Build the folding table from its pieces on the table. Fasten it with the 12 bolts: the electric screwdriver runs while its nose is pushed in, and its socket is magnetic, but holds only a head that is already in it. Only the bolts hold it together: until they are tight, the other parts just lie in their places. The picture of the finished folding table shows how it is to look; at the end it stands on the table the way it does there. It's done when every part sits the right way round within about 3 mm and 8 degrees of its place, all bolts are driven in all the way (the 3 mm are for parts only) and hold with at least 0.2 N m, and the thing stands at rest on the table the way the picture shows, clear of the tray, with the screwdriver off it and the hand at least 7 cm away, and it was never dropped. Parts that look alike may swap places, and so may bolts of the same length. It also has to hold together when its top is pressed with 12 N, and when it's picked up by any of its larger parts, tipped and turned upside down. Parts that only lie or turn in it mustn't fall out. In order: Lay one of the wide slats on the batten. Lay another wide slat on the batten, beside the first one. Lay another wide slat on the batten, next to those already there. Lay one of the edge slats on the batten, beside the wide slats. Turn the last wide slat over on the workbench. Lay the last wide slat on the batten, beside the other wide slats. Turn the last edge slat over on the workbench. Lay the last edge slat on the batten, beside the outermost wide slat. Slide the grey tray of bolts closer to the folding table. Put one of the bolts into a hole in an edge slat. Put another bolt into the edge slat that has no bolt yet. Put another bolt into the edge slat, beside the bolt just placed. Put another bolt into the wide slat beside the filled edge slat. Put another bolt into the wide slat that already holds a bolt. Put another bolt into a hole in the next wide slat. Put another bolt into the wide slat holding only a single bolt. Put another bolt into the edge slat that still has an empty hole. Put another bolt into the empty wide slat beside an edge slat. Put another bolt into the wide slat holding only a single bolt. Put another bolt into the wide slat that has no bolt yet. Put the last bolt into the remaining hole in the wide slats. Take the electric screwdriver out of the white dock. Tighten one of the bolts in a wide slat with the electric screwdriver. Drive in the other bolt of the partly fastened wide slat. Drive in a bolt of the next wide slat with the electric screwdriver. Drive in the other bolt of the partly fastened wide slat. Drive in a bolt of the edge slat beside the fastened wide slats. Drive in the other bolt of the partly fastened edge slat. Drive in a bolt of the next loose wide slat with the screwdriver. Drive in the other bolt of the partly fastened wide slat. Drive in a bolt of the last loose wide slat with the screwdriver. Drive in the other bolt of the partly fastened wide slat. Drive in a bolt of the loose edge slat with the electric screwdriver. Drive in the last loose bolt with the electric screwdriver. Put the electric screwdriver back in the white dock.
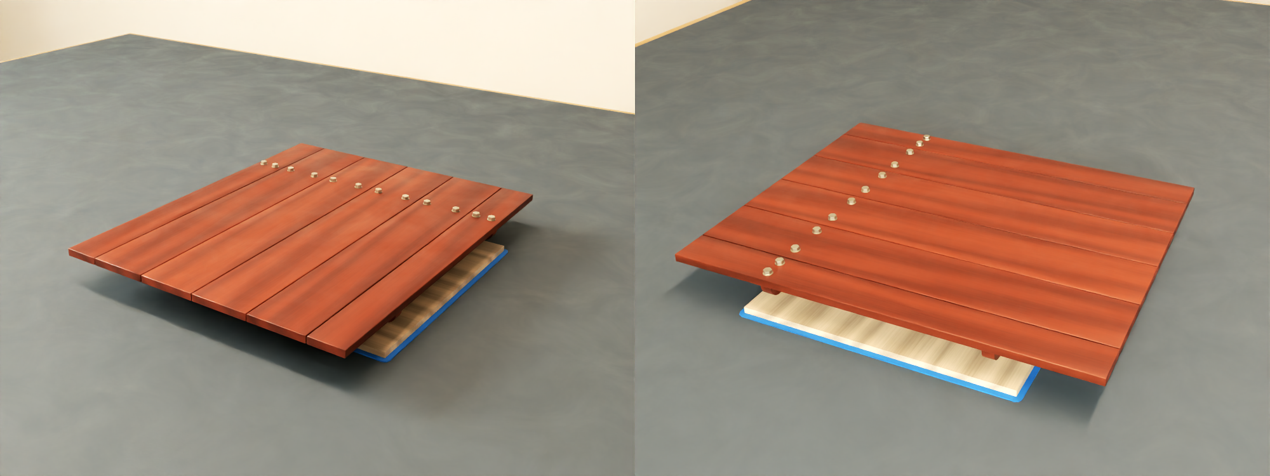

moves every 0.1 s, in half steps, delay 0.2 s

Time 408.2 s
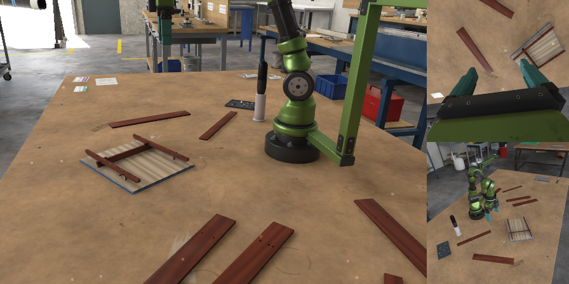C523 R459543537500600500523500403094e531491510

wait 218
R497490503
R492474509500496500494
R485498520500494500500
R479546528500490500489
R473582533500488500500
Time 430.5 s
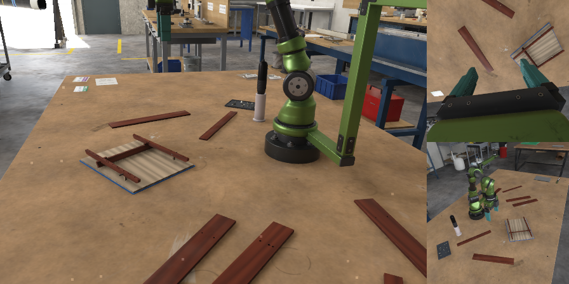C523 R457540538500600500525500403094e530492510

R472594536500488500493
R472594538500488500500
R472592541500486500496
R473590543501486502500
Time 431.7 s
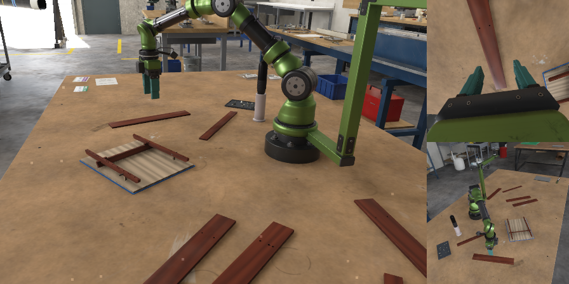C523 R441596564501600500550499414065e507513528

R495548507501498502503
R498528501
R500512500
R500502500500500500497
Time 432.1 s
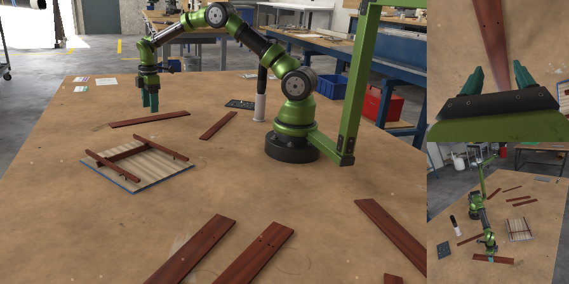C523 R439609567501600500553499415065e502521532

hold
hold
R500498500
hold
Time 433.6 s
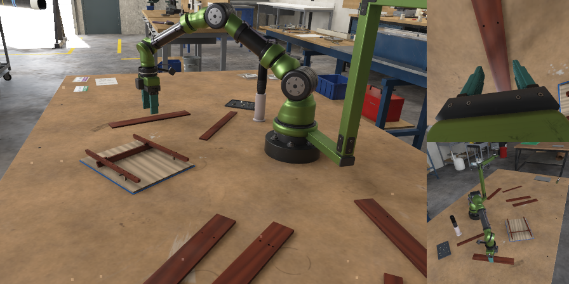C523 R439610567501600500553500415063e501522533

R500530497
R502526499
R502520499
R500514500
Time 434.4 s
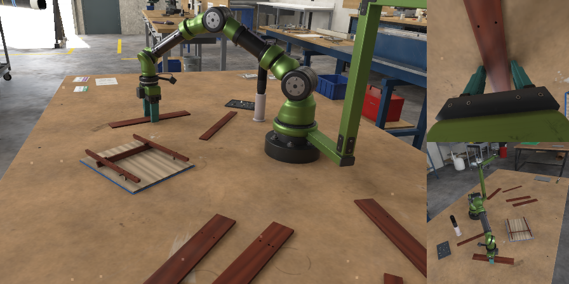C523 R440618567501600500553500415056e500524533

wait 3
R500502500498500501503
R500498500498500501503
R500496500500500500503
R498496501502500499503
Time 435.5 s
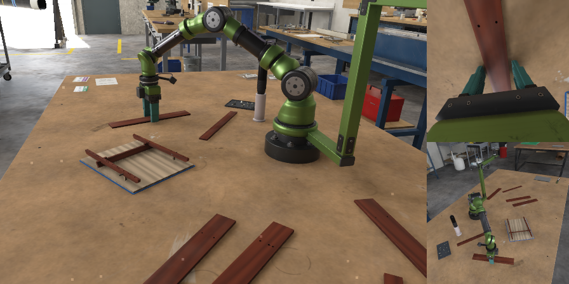C523 R439617567500600500552500415059e500524534

hold
hold
hold
hold
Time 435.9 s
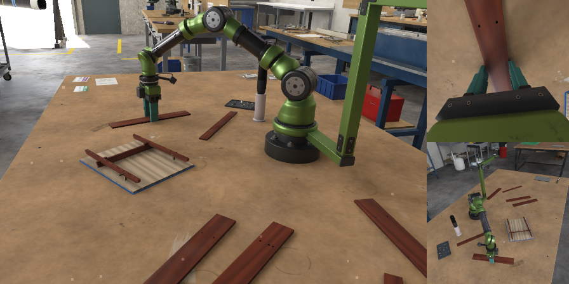C523 R439617567500600500552500415047e500524534

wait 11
R502488499
R503464497500502500500
R504444483500512500500
R507438455500530500500
R508446431500548500500
R508464418499558498500
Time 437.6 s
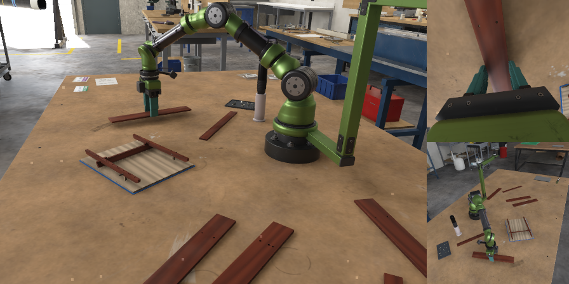C523 R440610565500600500549500413047e502520532

R510480411499562498500
R512484410499564498500
R512486410500564500500
R512490410500564500500
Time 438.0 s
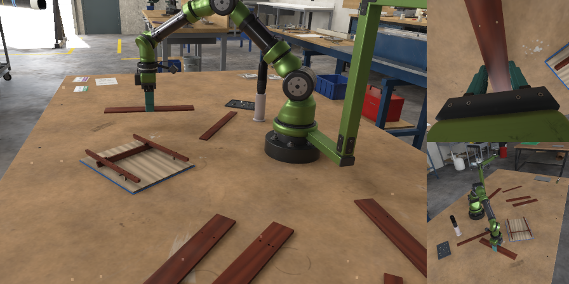C523 R442602549500600500511500401047e506510520

R513492412500564500500
R513490415499564498500
R512490417499564498500
R514494419500564500500
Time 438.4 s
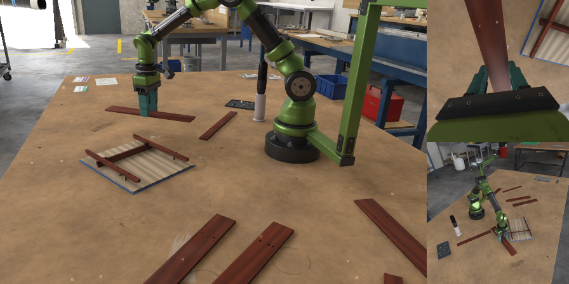C523 R444600531500600500469500405047e509504507

R516498419500564500500
R516498422500562500500
R516500422499562498500
R516502425499564498500
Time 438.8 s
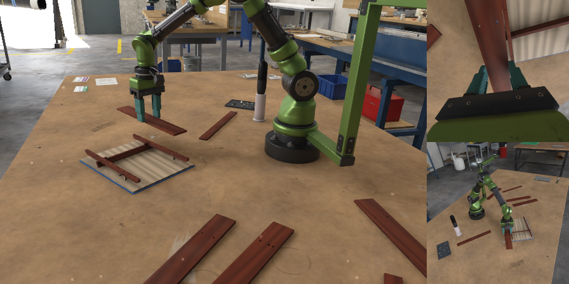C523 R448598511500600500424500435047e513501497

R517502426500564500500
R518502431500564500500
R515504430500564500500
R515506430500564500500
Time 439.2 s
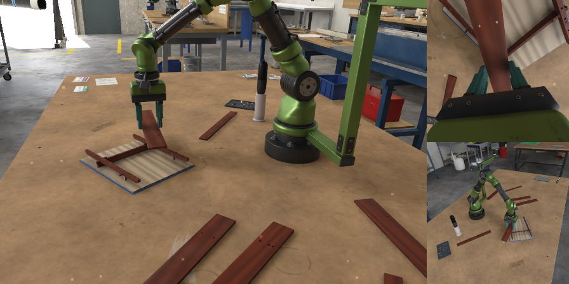C523 R451598495501600500403501476047e517499488

R514506429500564500500
R511508429500564500500
R508512428500562500500
R511520431498560501500
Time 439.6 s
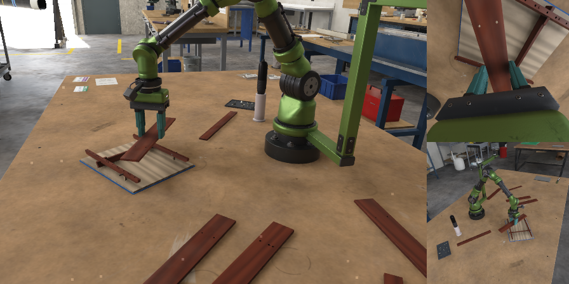C523 R455600480501600500403501524047e520500479

R511528444498550501500
R507536468500530500500
R503532487500512500500
R502516499
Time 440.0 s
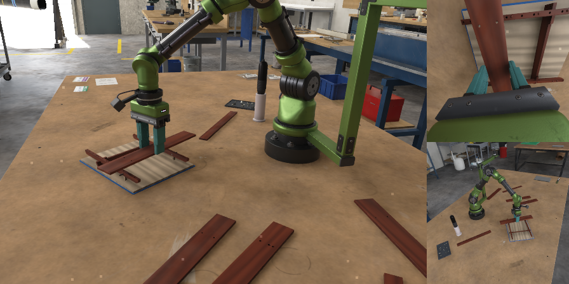C523 R457604465500600499422500563047e521503470

hold
R500500500
hold
hold
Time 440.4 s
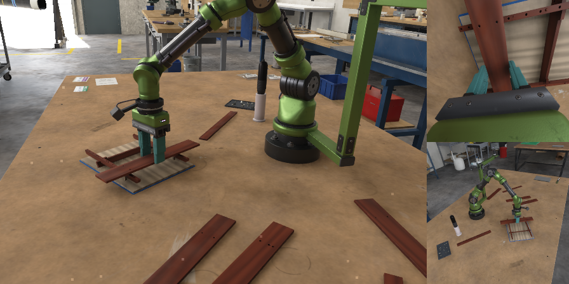C523 R457608464500600499426500567047e520504468

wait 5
R502500496
R501502494
R499506496
R499506498500502500500
R500506500
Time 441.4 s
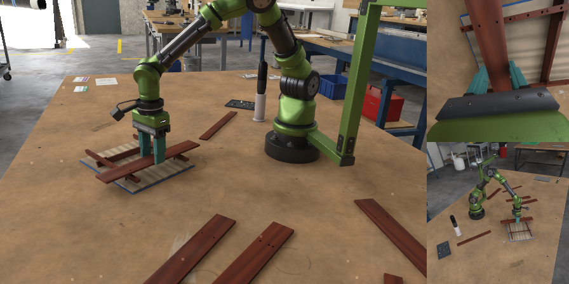C523 R458608463500600499426500567047e520505468

hold
R502504499
R502506499
hold
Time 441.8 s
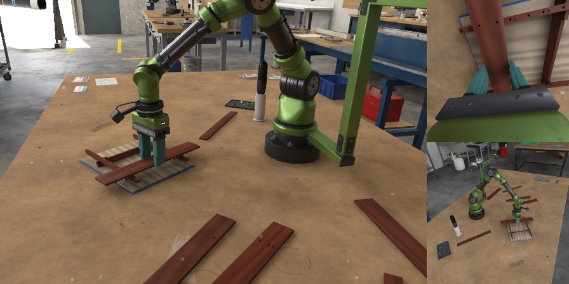C523 R457609463500600500426500568047e520505467

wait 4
R500504500500500500514
R500502497500500500504
R502500499499500498505
R502496499
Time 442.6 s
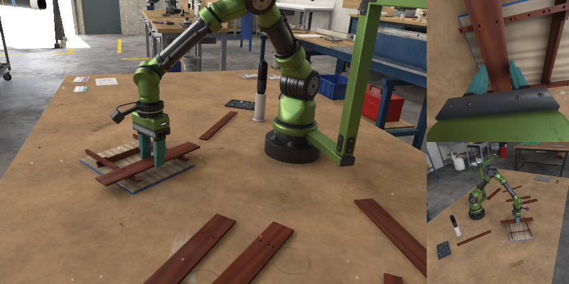C523 R457610463500600500426500568047e520505467

R500494500500500500500
hold
hold
hold
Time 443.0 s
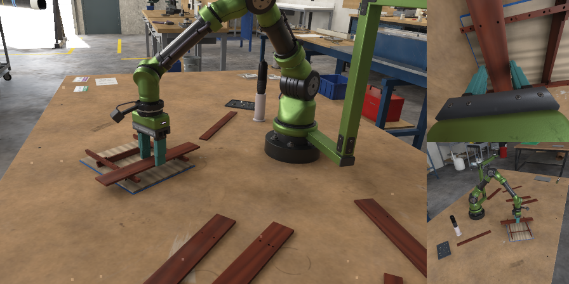C523 R458609463500600500426500567052e520505467

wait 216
R500480497500496500500
R501456492500490500504
R504450473500468500500
R510464453500440500500
R513480440500424500500
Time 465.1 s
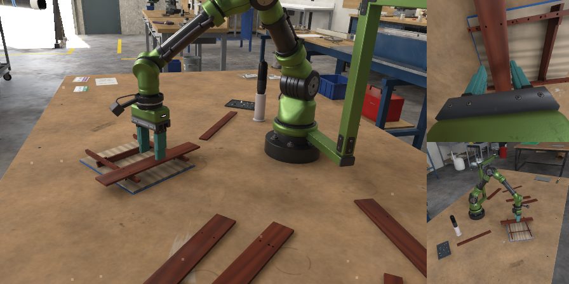C523 R458603461500600500422500563052e522503468

R515492439500420500500
R517498439500420500500
R519500441500422500500
R519500441500422500500
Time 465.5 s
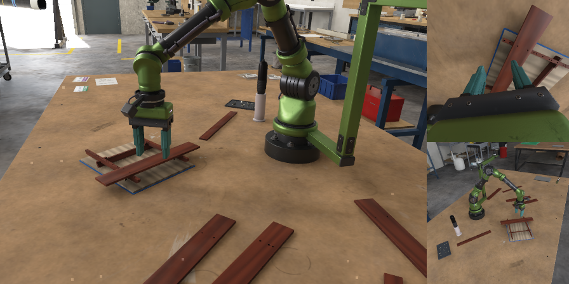C523 R461599449500600500401500511056e524501469

R516500438500420500500
R518500434500420500504
R522498433499420498500
R527500432499420498500
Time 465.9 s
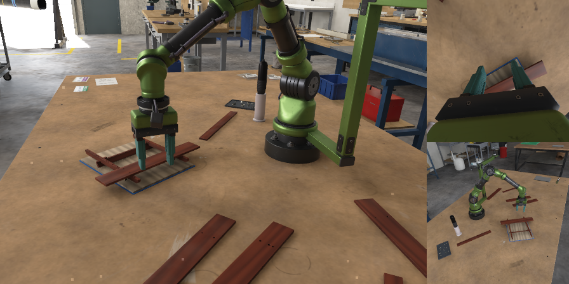C523 R465599435500600500412500453056e524502468

R524502431500420500500
R524502428500420500500
R524502426500420500500
R526504424500420500500
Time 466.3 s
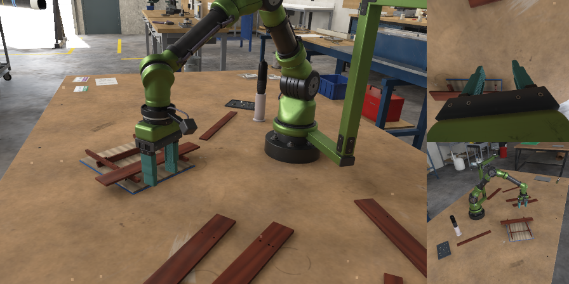C523 R470599420500600500454500411060e523505464

R529508425500420500500
R529508425499420498504
R527506423499420498500
R528506420498420501500
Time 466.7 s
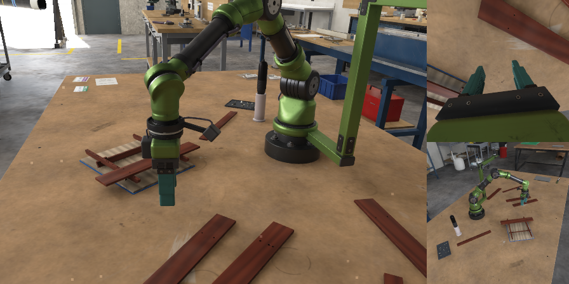C523 R476600404500600501514500401060e521510459

R532508419498420501500
R532516425500426500500
R529526432500432500500
R520534452500452500500
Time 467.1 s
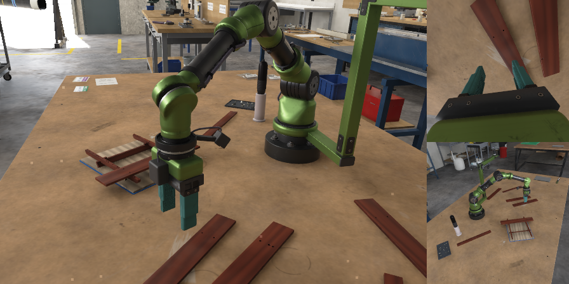C523 R481601389500600500562500421060e520518451

R508540475500476500500
R501530492
hold
hold
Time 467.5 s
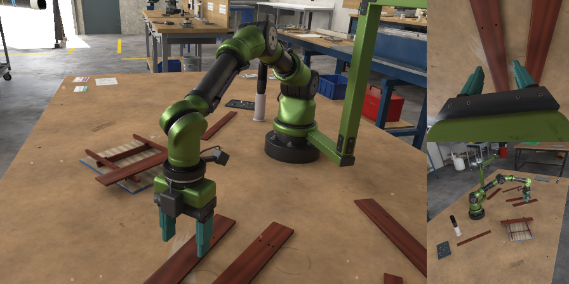C523 R486609378500600501586500449064e519527444

R500500500
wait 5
R500500500500500500492
R497508500
R493520501
R494528502
